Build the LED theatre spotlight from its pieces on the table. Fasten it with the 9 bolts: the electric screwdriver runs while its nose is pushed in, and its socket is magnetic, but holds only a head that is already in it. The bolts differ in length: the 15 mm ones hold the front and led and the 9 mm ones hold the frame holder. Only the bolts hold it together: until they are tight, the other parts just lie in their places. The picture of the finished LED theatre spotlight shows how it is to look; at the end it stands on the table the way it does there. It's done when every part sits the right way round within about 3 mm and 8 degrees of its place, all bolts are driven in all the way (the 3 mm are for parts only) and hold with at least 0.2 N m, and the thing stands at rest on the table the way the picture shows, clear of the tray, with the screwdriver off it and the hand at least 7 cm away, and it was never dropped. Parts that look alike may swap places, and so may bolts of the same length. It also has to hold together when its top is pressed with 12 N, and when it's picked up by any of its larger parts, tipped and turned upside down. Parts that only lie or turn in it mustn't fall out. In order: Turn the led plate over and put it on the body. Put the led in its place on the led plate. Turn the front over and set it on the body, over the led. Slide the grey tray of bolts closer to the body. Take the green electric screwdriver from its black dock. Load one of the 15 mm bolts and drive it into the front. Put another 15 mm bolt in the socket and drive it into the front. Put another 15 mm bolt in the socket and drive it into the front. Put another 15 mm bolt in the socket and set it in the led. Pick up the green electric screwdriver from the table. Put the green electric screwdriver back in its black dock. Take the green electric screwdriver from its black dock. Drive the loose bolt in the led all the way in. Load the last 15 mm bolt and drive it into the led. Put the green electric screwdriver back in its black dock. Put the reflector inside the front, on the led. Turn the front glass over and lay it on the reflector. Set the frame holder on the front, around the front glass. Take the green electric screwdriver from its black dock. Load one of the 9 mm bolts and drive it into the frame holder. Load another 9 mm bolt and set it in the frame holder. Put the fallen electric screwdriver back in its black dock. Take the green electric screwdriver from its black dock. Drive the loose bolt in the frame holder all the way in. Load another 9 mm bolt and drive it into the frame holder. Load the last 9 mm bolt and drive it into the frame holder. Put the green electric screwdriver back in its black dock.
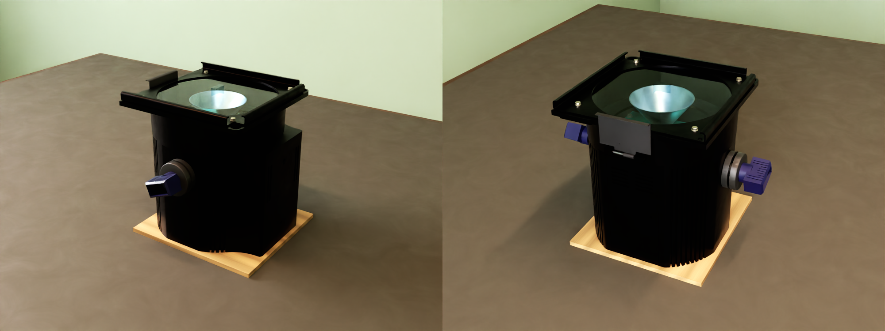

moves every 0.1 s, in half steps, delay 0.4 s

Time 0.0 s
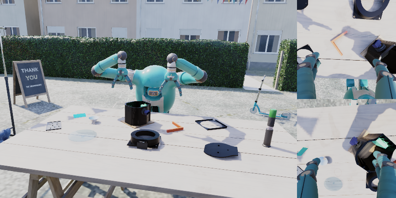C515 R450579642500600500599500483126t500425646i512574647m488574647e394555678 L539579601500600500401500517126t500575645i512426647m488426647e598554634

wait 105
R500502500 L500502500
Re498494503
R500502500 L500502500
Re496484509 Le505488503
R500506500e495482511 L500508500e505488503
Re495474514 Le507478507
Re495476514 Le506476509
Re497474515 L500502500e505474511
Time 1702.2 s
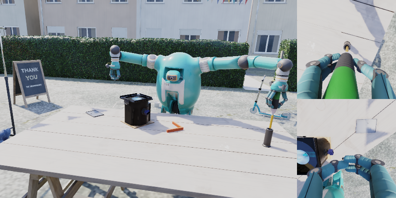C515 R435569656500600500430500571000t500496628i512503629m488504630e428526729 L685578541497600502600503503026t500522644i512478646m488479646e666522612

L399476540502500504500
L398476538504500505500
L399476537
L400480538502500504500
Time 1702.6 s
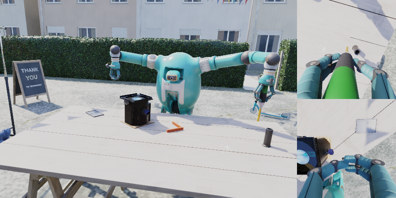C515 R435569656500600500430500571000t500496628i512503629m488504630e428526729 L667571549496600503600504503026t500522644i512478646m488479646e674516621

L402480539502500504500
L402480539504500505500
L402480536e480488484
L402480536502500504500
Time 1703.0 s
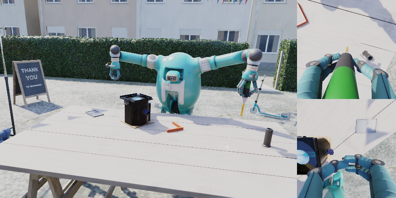C515 R435569656500600500430500571000t500496628i512503629m488504630e428526729 L646567557494600505600506504026t500522644i512478646m488479646e675512624

L400476538502500504500
L402486539
L402480539502502504500
L404478540502500504500
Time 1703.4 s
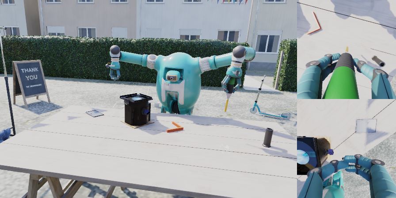C515 R435570656500600500430500571000t500496628i512503629m488504630e428526729 L624563566492599507600508504026t500522644i512478646m488479646e673511622

L405480541502500504500e455486471
L405482541502500504500
L403482537502500504500
L404480536503500502500
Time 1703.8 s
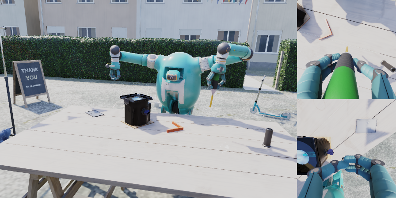C515 R435570656500600500430500571000t500496628i512503629m488504630e428526729 L603559574490599508599510504026t500522644i512478646m488479646e666510616

L404478536503500502500e433484470
L403478537502500504500
L400478538502500504500m500515496
L400476538502500504500e420482481
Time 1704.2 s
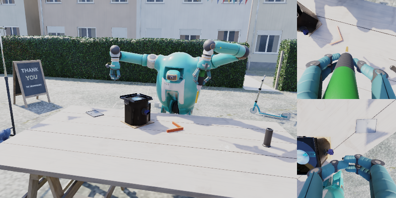C515 R435569656500600500430500571000t500496628i512503629m488504630e428526729 L582555583488599509599512504026t500522644i512478646m488479646e655507610

L402480539502500504500
L402480539502500504500
L402478539
L402478539502500504500e413482503
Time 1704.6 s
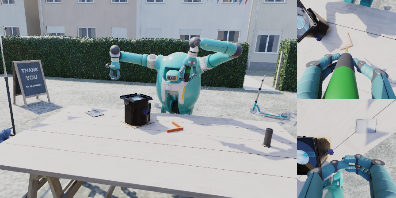C515 R435569656500600500430500571000t500496628i512503629m488504630e428526729 L560551591486598511599513504026t500522644i512478646m488479646e640504603

L401478541
L404478540502500504500
L407480540m500515495
L409480536500500503500e415488524
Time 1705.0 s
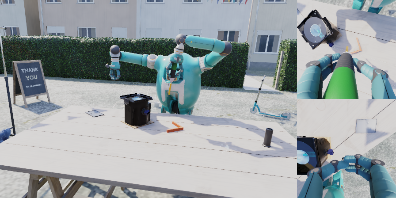C515 R435569656500600500430500571000t500496628i512503629m488504630e428526729 L539547599485598513599515504026t500522644i512478646m488479646e621501601

L425484528500500503500
L447488519500500503500
L472492512500500503500
hold
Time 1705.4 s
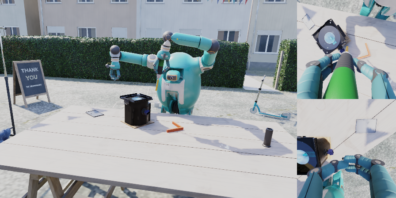C515 R435570656500600500430500571000t500496628i512503629m488504630e428526729 L517543608483597515598517505026t500522644i512478646m488479646e601499603

hold
hold
hold
hold
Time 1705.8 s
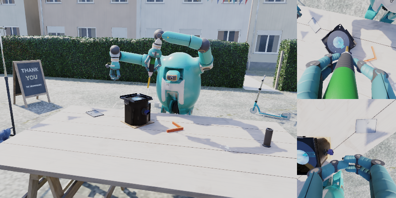C515 R435570656500600500430500571000t500496628i512503629m488504630e428526729 L505540613482597515598518505026t500522644i512478646m488479646e589498607

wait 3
B501496495
B503489486
B505482477
B506476469
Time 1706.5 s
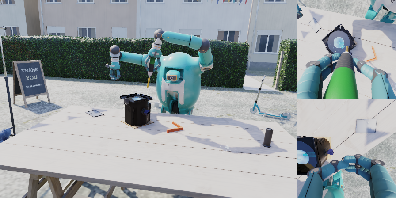C515 R435570656500600500430500571000t500496628i512503629m488504630e428526729 L505541613481597515598518505026t500522644i512478646m488479646e589498607

B507471463
B508468459
B508467457
B508468458
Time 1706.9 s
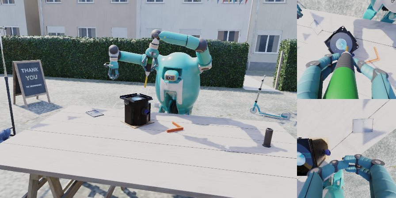C515 R430569662500600500432500574000t500496628i512503629m488504630e425526735 L498540616482597516598519501026t500522644i512478646m488479646e581498607

B507471463
B506476469
B505482476
B503489485
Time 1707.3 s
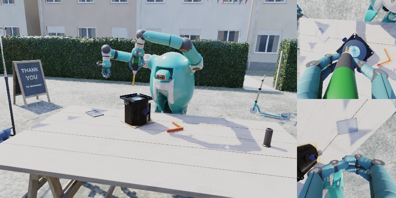C515 R412569681500600500442500581000t500496628i512503629m488504630e416526755 L473541628484597518598518489026t500522644i512478646m488479646e556498609

L504496498 B501496494
hold
hold
hold
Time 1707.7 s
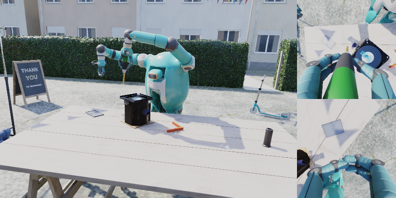C515 R399570699500600500450500587000t500496628i512503629m488504630e411526771 L455541640486597519596518479026t500522644i512478646m488479646e535498612

hold
hold
hold
hold
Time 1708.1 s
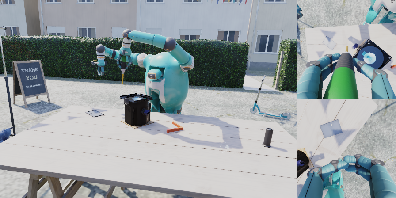C515 R398569701500600500451500587000t500496628i512503629m488504630e410526773 L454540640486597520596518479026t500522644i512478646m488479646e533498613

hold
hold
hold
hold
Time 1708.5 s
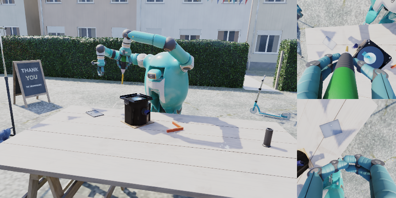C515 R398570701500600500451500587000t500496628i512503629m488504630e410526773 L453540641486597520596518479026t500522644i512478646m488479646e533498613

hold
hold
Lm500515494
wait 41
L502498497
L511500484498500499500
L521504463494500498500
L535510439491500496500
L549514419489500495500
